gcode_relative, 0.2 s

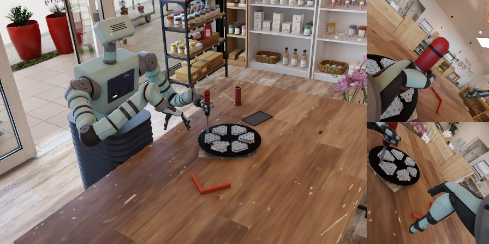R 541 -100 217, 1 0 -100, 82 57 1, 81, tips 13 -11 103, 18 87 105, 3 89 105. L 525 130 190, 35 -94 0, -93 -34 9, 0, tips 29 -53 86, 17 -30 58, 5 -30 57. Base. Camera 1442 -1170 1007, -55 68 -48, 80 60 -7

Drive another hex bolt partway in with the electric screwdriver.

G4 P0
